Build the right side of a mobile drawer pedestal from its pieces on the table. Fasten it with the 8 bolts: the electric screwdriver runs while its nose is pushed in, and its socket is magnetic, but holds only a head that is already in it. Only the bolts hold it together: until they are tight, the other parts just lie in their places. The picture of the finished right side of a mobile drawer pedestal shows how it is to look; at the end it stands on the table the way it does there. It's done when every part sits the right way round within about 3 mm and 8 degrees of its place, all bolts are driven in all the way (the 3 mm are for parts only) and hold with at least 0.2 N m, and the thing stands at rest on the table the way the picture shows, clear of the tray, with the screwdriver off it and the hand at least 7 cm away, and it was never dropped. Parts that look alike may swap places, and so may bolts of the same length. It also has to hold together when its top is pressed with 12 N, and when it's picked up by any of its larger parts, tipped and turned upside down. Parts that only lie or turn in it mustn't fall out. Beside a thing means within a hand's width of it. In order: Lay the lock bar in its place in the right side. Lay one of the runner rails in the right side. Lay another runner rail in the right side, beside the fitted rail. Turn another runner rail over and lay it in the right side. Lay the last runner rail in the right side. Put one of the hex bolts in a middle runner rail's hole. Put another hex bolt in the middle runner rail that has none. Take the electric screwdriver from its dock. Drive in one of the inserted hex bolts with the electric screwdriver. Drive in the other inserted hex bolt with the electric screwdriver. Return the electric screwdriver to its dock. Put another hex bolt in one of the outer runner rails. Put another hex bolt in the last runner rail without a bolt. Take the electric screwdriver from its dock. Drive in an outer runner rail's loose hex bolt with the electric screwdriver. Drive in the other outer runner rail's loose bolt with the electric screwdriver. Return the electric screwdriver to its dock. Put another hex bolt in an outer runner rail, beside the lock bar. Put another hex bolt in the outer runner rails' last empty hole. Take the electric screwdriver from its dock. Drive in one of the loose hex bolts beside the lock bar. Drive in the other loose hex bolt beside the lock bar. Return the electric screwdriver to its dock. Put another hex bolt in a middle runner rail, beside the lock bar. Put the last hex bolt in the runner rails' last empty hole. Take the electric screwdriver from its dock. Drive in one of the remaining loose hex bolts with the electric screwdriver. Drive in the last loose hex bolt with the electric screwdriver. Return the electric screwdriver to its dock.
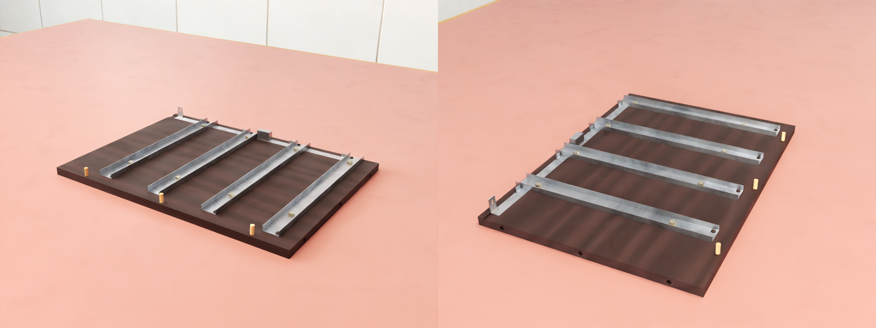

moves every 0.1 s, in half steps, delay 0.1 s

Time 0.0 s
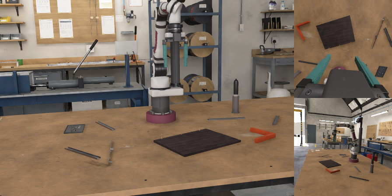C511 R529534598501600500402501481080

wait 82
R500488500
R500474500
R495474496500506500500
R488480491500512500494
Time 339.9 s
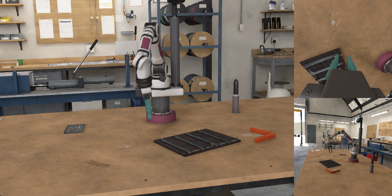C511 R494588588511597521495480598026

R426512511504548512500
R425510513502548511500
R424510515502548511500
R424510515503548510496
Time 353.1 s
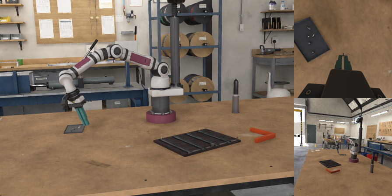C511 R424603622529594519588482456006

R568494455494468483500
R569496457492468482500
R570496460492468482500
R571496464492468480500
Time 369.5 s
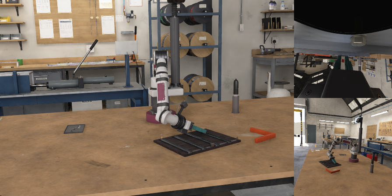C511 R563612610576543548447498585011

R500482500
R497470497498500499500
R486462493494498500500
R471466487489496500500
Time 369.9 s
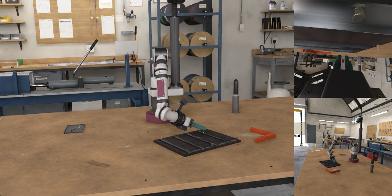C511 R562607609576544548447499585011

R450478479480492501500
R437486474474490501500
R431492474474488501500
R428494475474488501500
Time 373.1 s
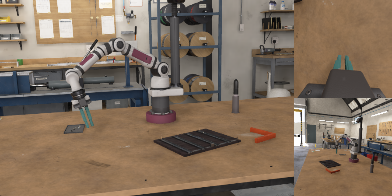C511 R425604614527596500412524458011

R418512561484476515500
R418512566486476516500
R419512568488478515500
R429516565489480513500
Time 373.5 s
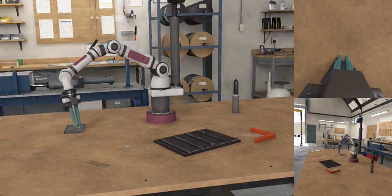C511 R407606627518598492419510442011

R447522551491484512500
R467526532495490509500
R486526516
R494520504
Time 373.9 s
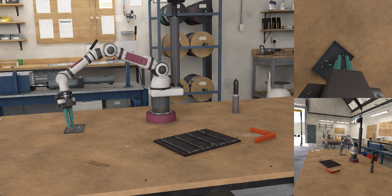C511 R397611637513598487425501434011

hold
R500502500
R500500500499500502500
hold
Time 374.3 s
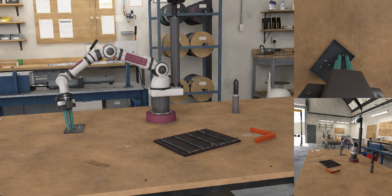C511 R396613637512598488425501434011

hold
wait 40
R500502500500498500500
R499504497500496500500
R499506497
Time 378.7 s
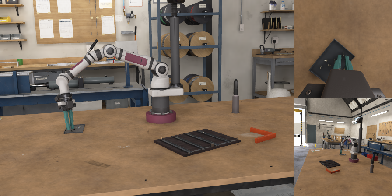C511 R396613637512598487426501433011

R498510499
R500510500
R500506500
R500504500
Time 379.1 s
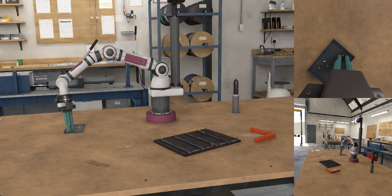C511 R396615636512598488426501432011

R500504500
R500502500500500500489
hold
hold
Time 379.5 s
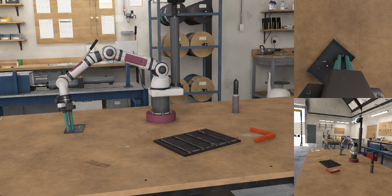C511 R396615636512598488426501432007

hold
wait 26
R500500500
R500488500
R503474499
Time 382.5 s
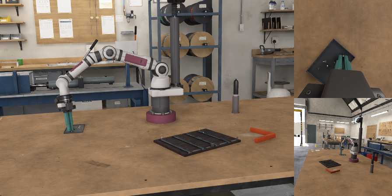C511 R396614636512598487426501432006

R512464492504496500500
R526462482510494497500
R545470470516492497500
R562480459522488498500
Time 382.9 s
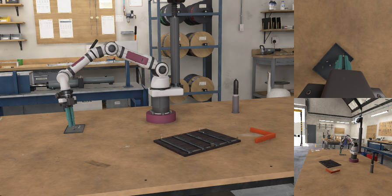C511 R402607633513599495429505430006

R570488456523486500500
R572490456525484503500
R570490460526484503500
R570490462524484505500
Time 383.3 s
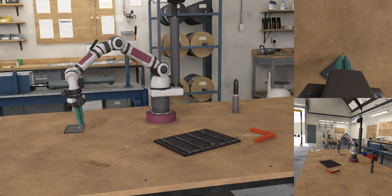C511 R416605625510599512436516425006

R567492463522482508500
R566492465522482510500
R564494466521480512500
R563494468520480514500
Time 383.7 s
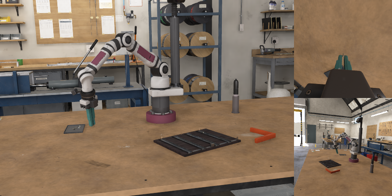C511 R432603616497595531447525419006

R561492469518480515500
R560494471517478517500
R557496472515478518500
R557496472512476519500
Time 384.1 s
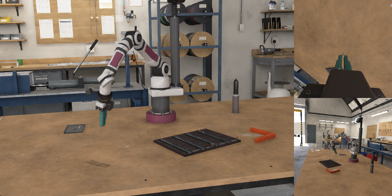C511 R445602610478588541457529415006

R557496472511476521500
R555496473509476521500
R553498473507474522500
R553498473505474521500
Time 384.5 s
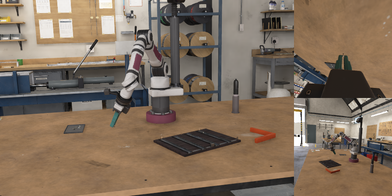C511 R456601606459581541467529410006

R555498473503474520500
R553498473501472522500
R554500471499472521500
R554502471499472521500
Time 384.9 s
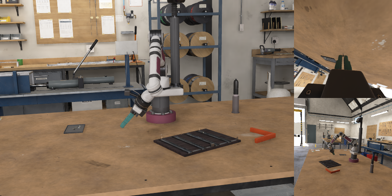C511 R468600600437571531482526405006

R555502473497470520500
R555502471493470519500
R555504471492470516500
R556504470490468515500
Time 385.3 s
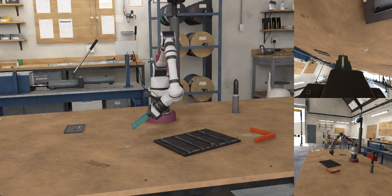C511 R480601593422561513500521402006

R558504470489468513500
R560506471490470511500
R562508472488470510500
R562508470486470510500
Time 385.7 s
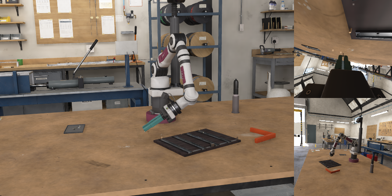C511 R495602586416551485525513404006

R564508471485470505500
R565508473484470503500
R563512474484472503500
R553516477487476501500
